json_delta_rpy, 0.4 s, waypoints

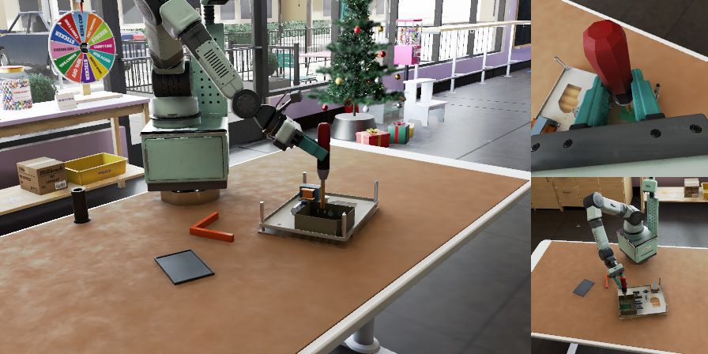R 364 370 231, 4 83 -56, 100 -4 0, 31. Camera 1654 177 572, -95 4 -30, 5 100 -2

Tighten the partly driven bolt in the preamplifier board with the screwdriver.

{"arm": {"position": {"x": -21.0, "y": 11.5, "z": -36.9}, "rotation": {"roll": 0.9, "pitch": 0.1, "yaw": 6.4}, "grip": 0.00}}
